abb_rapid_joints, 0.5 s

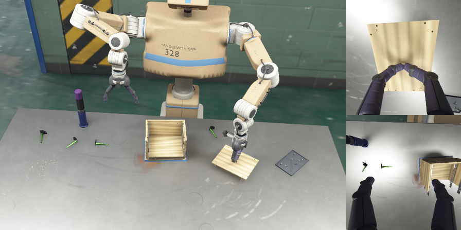R joints 131 39 -122 121 -70 23 77, 341 -282 271, 0 0 -100, 0 100 0, 126, tips 0 -74 146, 0 74 147. L joints 84 24 -109 65 -67 3 102, 464 275 58, 1 0 -100, -86 50 -1, 0, tips 0 8 145, 0 -5 145. Torso joints 528. Base. Camera 1710 23 1416, -75 -3 -66, -7 100 3
T_ROB_R: MoveAbsJ [130.9,39.3,-122.2,121.1,-70.2,23.0,77.2], vmax, fine, tool0;
T_ROB_R: g_MoveTo 126.1;
T_ROB_R: Set_thumb [0.0,-74.4,146.1];
T_ROB_R: Set_index [0.0,73.7,146.7];
T_ROB_L: MoveAbsJ [84.0,23.8,-108.7,64.7,-67.3,2.8,102.4], vmax, fine, tool0;
T_ROB_L: g_MoveTo 0.0;
T_ROB_L: Set_thumb [0.0,7.9,144.8];
T_ROB_L: Set_index [0.0,-5.3,145.3];
Set_torso [527.6];
Set_base [0.0,0.0,0.0];

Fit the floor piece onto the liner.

T_ROB_R: MoveAbsJ [130.9,39.2,-122.2,121.1,-70.3,23.0,77.2], vmax, fine, tool0;
T_ROB_R: Set_index [0.0,73.6,146.7];
T_ROB_L: MoveAbsJ [85.7,24.5,-107.8,66.5,-69.5,3.2,103.1], vmax, fine, tool0;
T_ROB_L: Set_thumb [0.0,-14.1,132.4];
T_ROB_L: Set_index [0.0,26.7,124.2];
Set_base [0.1,0.1,0.0];
